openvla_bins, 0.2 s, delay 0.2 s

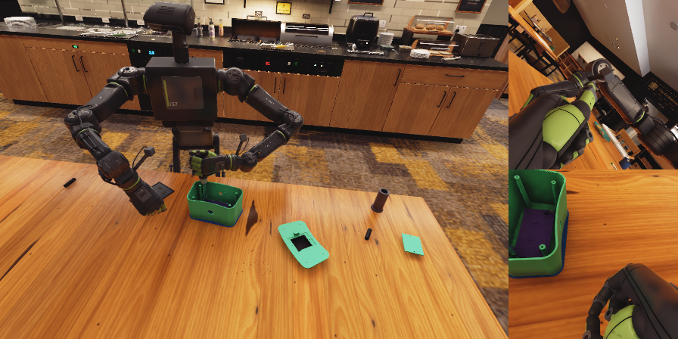R -332 121 913, -12 38 91, 73 66 -18, 0, tips 18 40 106, 19 50 107, 6 43 70, -10 41 62, -21 39 56. L -237 -54 952, -94 -29 19, 30 -42 85, 0, tips 54 -100 78, 22 -41 76, 5 -36 73, -11 -33 72, -28 -43 77. Base. Camera 748, 5 -80 -59

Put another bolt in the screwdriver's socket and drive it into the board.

128 128 128 128 128 128 0 128 128 128 128 128 128 128 128 128 128 128 128 128 128 128 129 128 129 128 128 128 0 128 128 128 128 128 128 128 128 128 128 128 128 128 128 128 128 128 128
